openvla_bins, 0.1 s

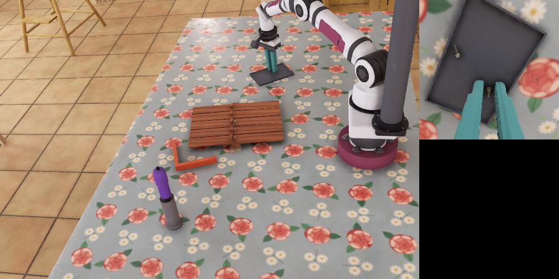R 247 -282 1759, 19 73 66, -66 -40 64, 14. Camera 959, -14 -76 -64

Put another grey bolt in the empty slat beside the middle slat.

128 128 128 128 128 128 45
